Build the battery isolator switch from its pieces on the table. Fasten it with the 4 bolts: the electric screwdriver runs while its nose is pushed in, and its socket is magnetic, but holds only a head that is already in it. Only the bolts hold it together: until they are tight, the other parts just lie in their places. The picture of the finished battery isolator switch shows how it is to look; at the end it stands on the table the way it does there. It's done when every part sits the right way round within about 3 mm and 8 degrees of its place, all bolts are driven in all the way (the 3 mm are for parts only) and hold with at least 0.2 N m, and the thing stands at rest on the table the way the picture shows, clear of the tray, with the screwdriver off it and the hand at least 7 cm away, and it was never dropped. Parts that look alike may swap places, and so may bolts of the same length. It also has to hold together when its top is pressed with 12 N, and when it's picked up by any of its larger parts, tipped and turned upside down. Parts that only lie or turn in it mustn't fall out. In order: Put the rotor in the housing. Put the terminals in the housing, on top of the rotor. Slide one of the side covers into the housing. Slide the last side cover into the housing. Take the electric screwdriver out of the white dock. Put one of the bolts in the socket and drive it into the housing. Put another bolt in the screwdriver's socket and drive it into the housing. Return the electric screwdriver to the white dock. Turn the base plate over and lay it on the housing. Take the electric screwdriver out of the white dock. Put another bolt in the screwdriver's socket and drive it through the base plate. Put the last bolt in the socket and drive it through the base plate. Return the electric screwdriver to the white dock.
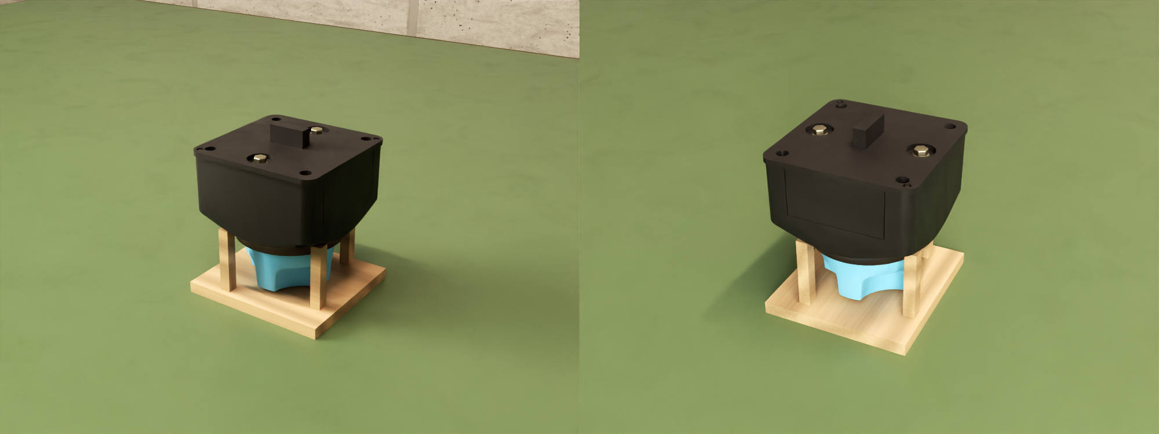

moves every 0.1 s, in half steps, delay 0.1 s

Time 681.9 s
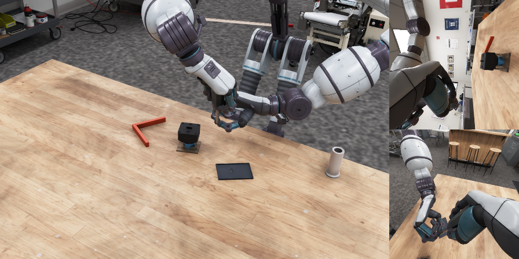C534 R520661527505590543578524442026t522533654i534579655m509579654e478612626 L521689540425544450566543438000t525449633i528433635m509445583e670609564

R498498502502522510500 Lt501497498i500501500m500500499
R498502500500514506500 L500502500500500500500m500500501
R500500498500500500500 Lt500496498
R500498498498488494500 Lm500500502
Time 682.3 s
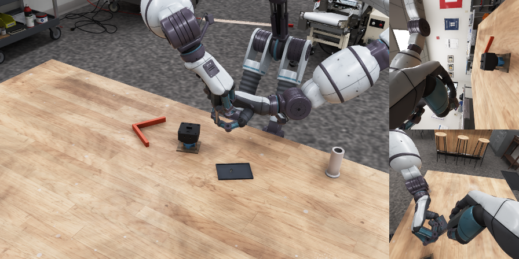C534 R520661528505590544567529432026t522533654i534579655m509579654e473610629 L521689540425544450566543438000t525449633i528433635m509445580e670609564

R502498500498484492500
R502498502500488494500
R502498502500494498500
hold
